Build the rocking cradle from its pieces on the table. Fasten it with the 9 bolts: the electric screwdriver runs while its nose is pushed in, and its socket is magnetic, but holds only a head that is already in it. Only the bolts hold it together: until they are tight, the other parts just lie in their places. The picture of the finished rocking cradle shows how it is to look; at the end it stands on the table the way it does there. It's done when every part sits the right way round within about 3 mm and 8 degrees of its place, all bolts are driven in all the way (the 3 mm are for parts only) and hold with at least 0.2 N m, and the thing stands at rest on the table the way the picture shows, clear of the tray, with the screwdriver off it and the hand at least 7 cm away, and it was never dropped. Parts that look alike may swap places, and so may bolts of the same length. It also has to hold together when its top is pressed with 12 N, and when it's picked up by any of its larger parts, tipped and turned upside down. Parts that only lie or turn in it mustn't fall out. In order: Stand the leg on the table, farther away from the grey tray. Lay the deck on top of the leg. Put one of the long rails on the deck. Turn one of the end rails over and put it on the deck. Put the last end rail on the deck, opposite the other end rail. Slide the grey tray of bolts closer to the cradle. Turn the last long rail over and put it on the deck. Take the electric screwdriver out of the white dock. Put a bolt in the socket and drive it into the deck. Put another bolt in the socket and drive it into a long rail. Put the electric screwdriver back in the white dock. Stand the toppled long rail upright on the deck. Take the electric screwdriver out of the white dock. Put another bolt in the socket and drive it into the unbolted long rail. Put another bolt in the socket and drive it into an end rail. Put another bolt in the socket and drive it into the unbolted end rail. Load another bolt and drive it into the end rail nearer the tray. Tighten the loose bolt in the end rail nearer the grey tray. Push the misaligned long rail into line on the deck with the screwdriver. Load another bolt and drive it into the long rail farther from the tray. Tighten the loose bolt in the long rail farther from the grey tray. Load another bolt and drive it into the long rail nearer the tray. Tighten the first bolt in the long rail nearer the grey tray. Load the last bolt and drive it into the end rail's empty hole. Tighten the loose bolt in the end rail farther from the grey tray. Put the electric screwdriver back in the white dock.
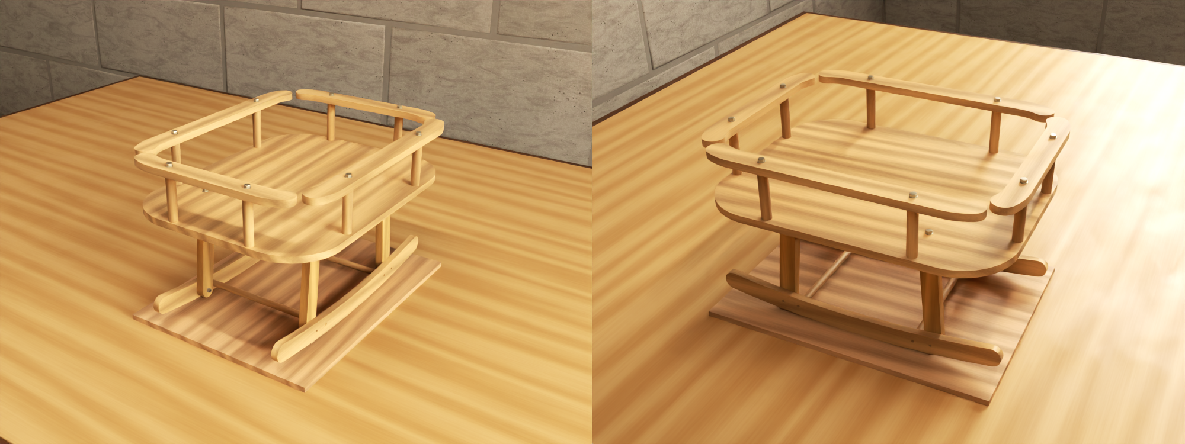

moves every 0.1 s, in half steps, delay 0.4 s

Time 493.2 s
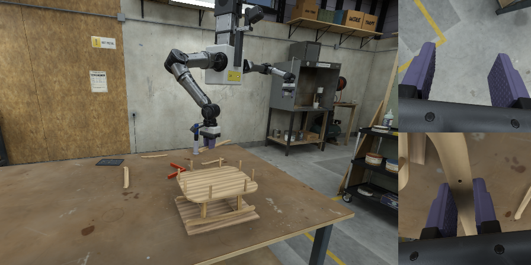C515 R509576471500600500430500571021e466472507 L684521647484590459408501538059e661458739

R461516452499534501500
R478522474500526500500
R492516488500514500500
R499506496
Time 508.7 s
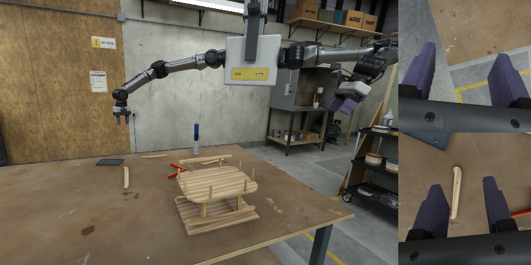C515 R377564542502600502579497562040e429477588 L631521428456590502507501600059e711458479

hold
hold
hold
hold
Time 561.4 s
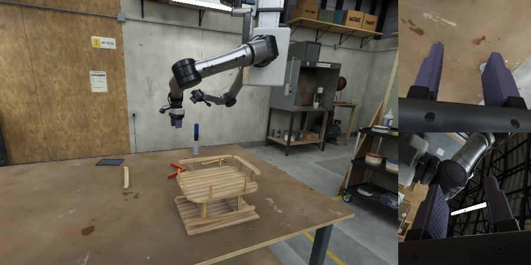C515 R492519553488500401570430491042e561529649 L465562522499600502443498582045e483490446

L569566516
L567568517500502500500
L564568520500502500500
L563568521499502499500
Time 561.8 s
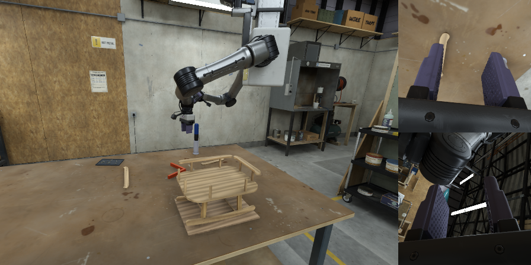C515 R492519553488500401570430491042e561529649 L480571527499600501445499583045e485497449

L559570519499502499500e523546533
L557576515500502500500
L553578514500502500500
L546580512
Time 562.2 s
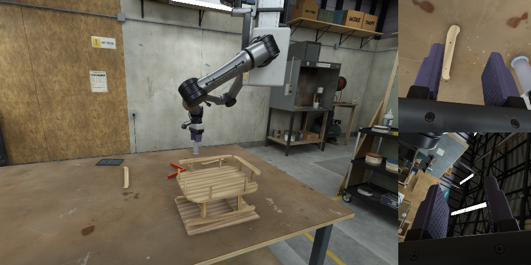C515 R492519553488500401570429491042e561529649 L496587531500600500446500584045e490508455

L536578510500502500500
L525564507
L514546506
L504524502
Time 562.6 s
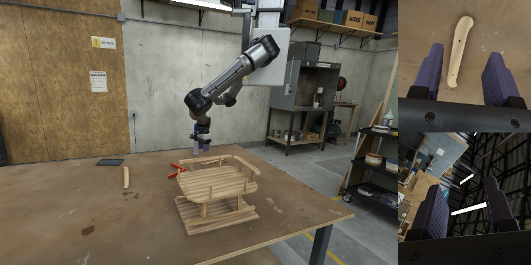C515 R492519553488500401570429491042e561529649 L508604535500600500447501585045e496519462

hold
hold
hold
hold
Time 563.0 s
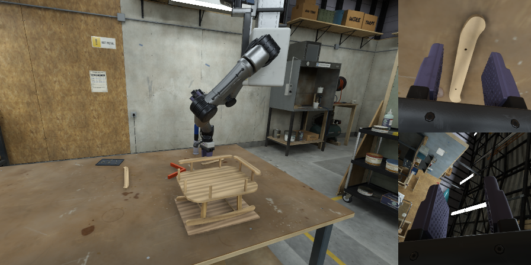C515 R492519553488500401570430491042e561529649 L512616536500600500448501585045e502527467

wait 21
L505508506
L515518513
L525528518500502500500
L529532520
L526532519
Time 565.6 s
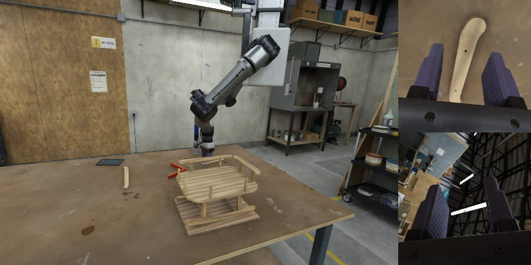C515 R492519553488500401570430491042e561529649 L512617536500600500448500585045e503527467

L521528516
L509524510
L504520504
L501510501
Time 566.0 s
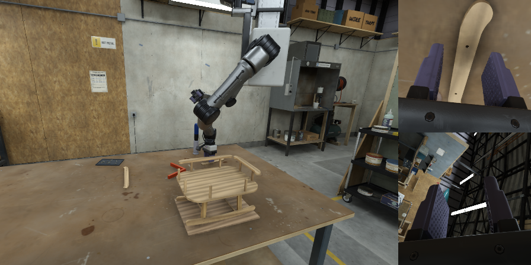C515 R492519553488500401570430491042e561529649 L518623540500600500449500586045e506531472

hold
L500500500500500500472
hold
hold
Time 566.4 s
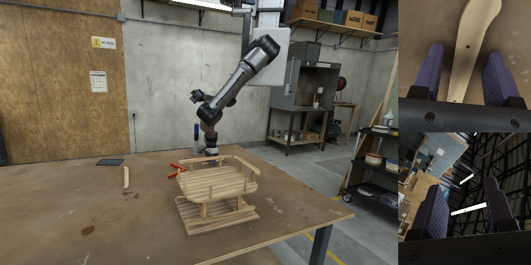C515 R492519553488500401570430491042e561529649 L520628542500600500449500586045e510534476

hold
hold
hold
hold
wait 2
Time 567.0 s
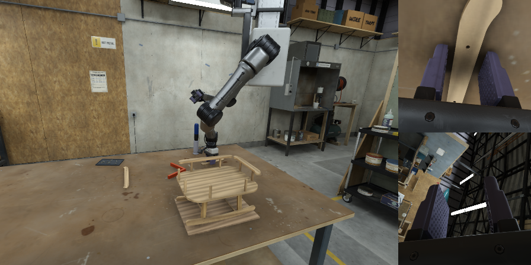C515 R492519553488500401570430491042e561529649 L520628542500600500449500586037e510534476

L500500500500500500495
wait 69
L500490500
L499470501e482484495
L486456508500492500500
L465450516500476500500
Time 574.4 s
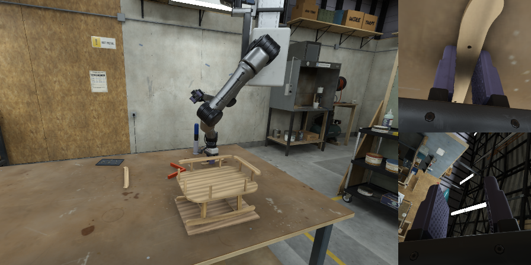C515 R492519553488500401570430491042e561529649 L520628542500600500449500586021e510534476

L450452513499458499500
L436456499499444499500
L433458483500436500500
L436458469500432500500
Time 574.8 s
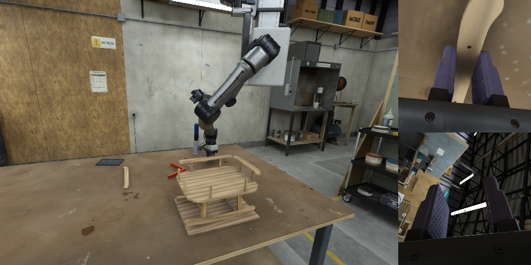C515 R492519553488500401570430491042e561529649 L519622542500600500447500585021e507532475

L441460459500432500500
L444464454500434500500
L450466448500434500500e497486443
L453466443500434500500
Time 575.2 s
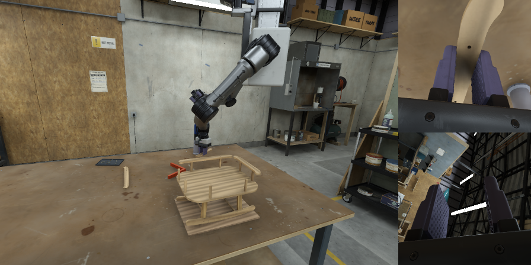C515 R492519553488500401570430491042e561529649 L504611542501600499415501553021e504529470

L453466437500434500500
L456468434500434500500
L460468433500434500500
L463468433499434501500
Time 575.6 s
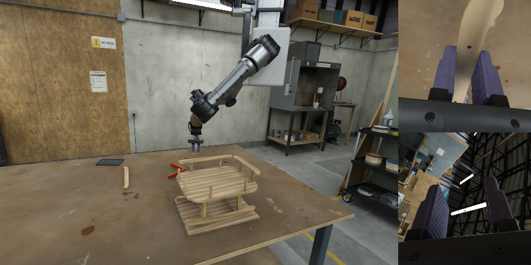C515 R492519553488500401570430491042e561529649 L493603531501600500400501505021e503526458

L463470431499432501500
L463474428500432500500
L465478426500434500500e515482445
L468476426500434500500
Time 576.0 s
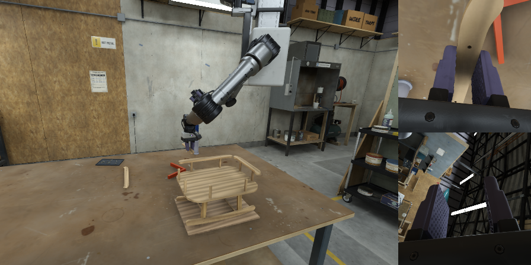C515 R492519553488500401570429491042e561529649 L484596517500600500410500457021e505524445

L469474422500434500500
L474472418500434500500
L475474420500434500500
L475478423500434500500
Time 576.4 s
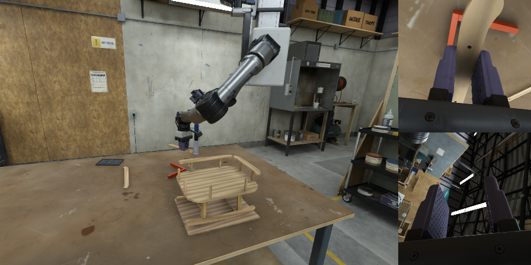C515 R492520553488500401570429491042e561529649 L476590502500600500442500418021e509521432

L476480421500434500500
L478480420500434500500
L481480417500434500500e522474458
L484480417500432500500
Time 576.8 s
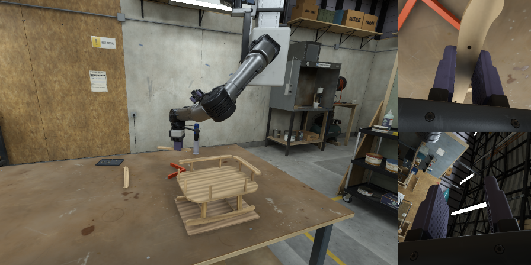C515 R492519553488500401570430491042e561529649 L470584484500600500489500401021e514517421

L486480417500432500500
L489482417500434500500
L491482416500434500500
L494482416500434500500
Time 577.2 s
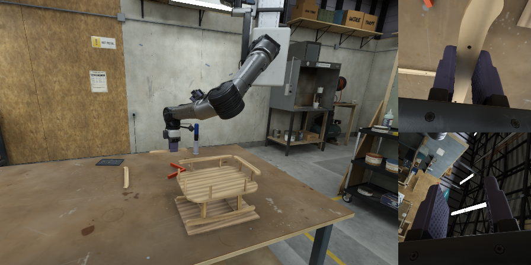C515 R492519553488500401570430491042e561529649 L466580467500600500538500408021e520512411

L498484418500434500500
L503492418499434499500
L511498417497434500500
L516500417499434501500
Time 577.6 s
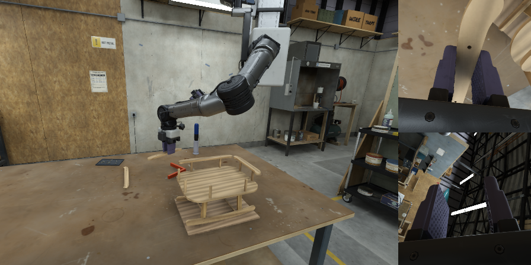C515 R492519553488500401570430491042e561529649 L464576449500600500578500438021e526507403

L523506419500434500500e534468469
L530512426500436500500
L534516442500446500500
L534518460500460500500
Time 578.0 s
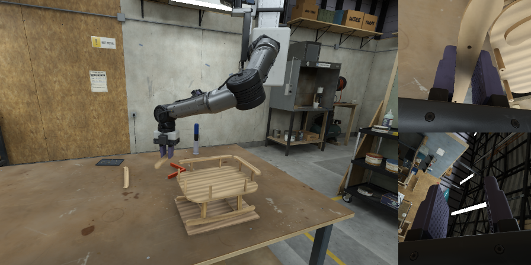C515 R492519553488500401570430491042e561529649 L465574431500600499599499483021e532502397

L525514477500476500500
L510506491
hold
L500498500500500500500
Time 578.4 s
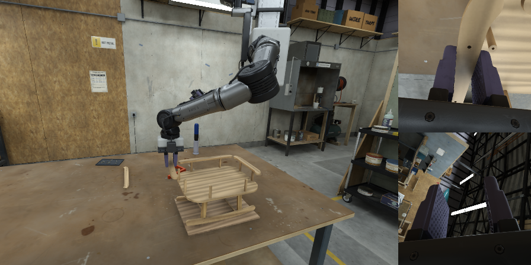C515 R492519553488500401570429491042e561529649 L471577417501600499596499526021e539496391

hold
hold
hold
hold
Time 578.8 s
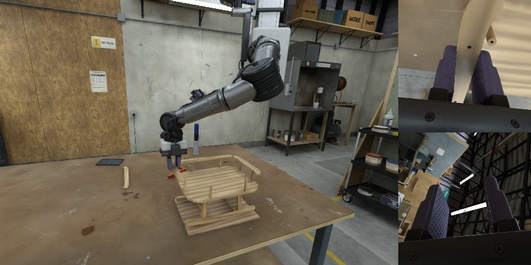C515 R492519553488500401570430491042e561529649 L474578415501600500594500533021e542495389

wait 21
L508502500
L521502502
L528504504500500503500
L528506507
L520510504
L510512502
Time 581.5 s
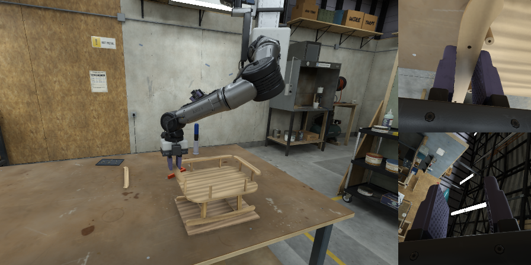C515 R492519553488500401570430491042e561529649 L475578415501600500594500533021e542495389

L503510500
hold
hold
L500500500
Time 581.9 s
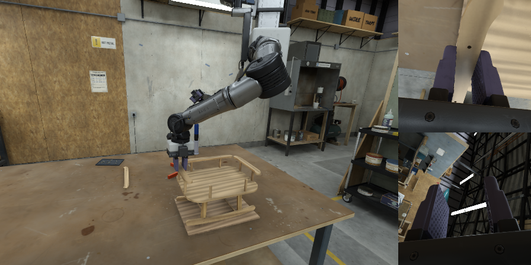C515 R492519553488500401570429491042e561529649 L480580416499600499594501533021e545492387

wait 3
L500502500
L500504500
L500506500
L500506500
hold
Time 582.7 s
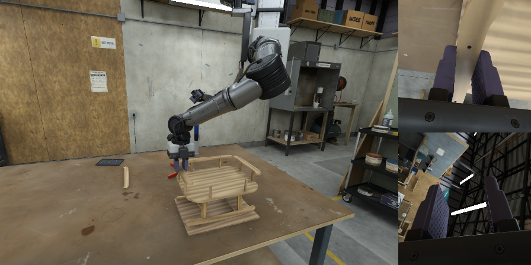C515 R492519553488500401570430491042e561529649 L480581416499600499594501533021e545493388

hold
hold
hold
hold
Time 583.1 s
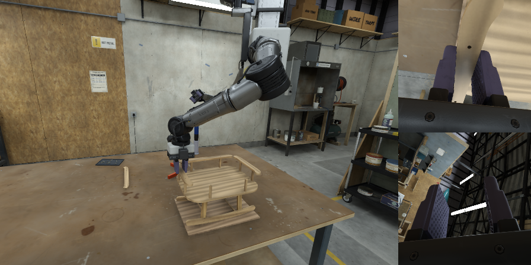C515 R492519553488500401570430491042e561529649 L480582416499600500594501533021e545494388

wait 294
L500500500500500500519
hold
hold
hold
hold
hold
L500498500
L501484501
L500464500
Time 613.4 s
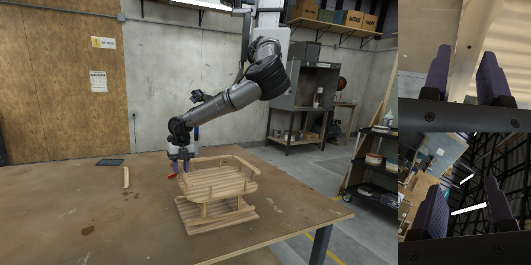C515 R492519553488500401570430491042e561529649 L480582416499600500594501533036e545494388

L499440499
L497422497
L499414496
L499416496
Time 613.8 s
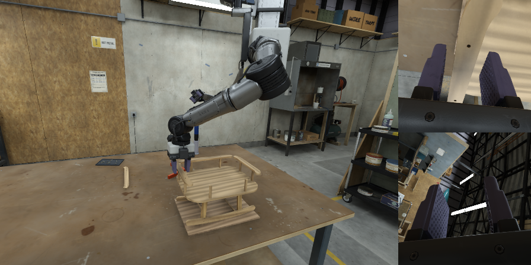C515 R492519553488500401570430491042e561529649 L480580416499600500594501533040e545493388

L500434500
L499456501
L501478501
hold
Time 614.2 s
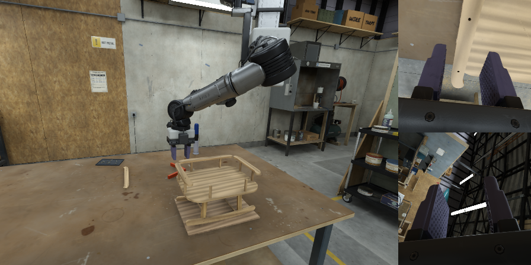C515 R492519553488500401570430491042e561529649 L480565415499600499594501533040e546482384

hold
hold
hold
B500499502
